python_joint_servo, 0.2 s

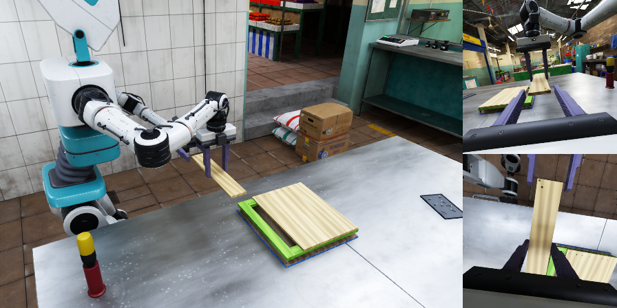R joints 71 78 -66 112 89 -97 -57, 390 -394 929, 0 0 -100, 100 0 0, 56. L joints 50 13 -85 83 -13 22 -116, 390 -240 918, -1 -100 1, -100 1 0, 76. Torso joints 346. Base. Camera -92 -1309 1555, 45 76 -47, 86 -50 2
right.servo_j([1.242, 1.364, -1.143, 1.963, 1.547, -1.693, -0.987])
right.gripper.move(0.056)
left.servo_j([0.868, 0.229, -1.481, 1.452, -0.232, 0.379, -2.031])
left.gripper.move(0.076)
torso.move(0.346)
base.move(0.000, 0.000, 0.000)

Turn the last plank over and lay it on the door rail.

right.servo_j([1.243, 1.365, -1.143, 1.963, 1.548, -1.693, -0.987])
right.gripper.move(0.046)
left.servo_j([0.870, 0.177, -1.483, 1.413, -0.240, 0.362, -2.026])
